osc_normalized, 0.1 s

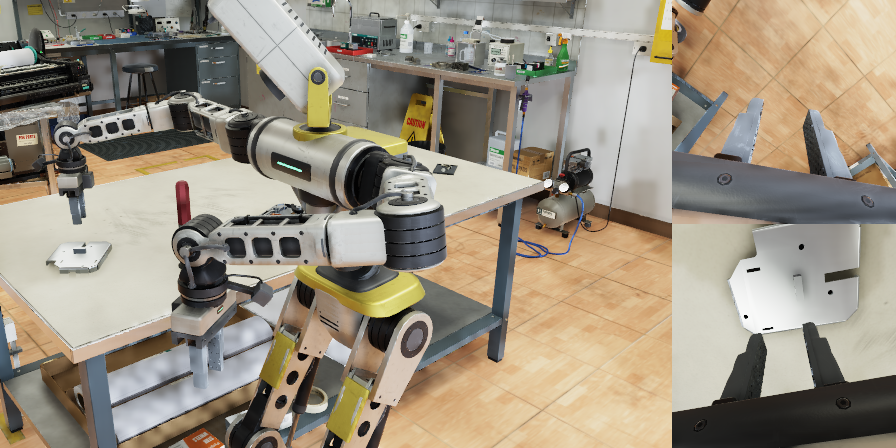R 279 -652 126, -1 0 -100, -58 -82 1, 34. L 420 197 164, 0 0 -100, 85 52 0, 38. Base. Camera 842 948 730, -62 -69 -37, -75 66 1

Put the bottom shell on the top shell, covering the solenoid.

[-0.007, -0.046, -0.046, 0.001, -0.004, -0.011, 0.37, 0.000, 0.000, 0.000, 0.000, 0.000, 0.000, 0.31, 0.000, 0.000, 0.000]
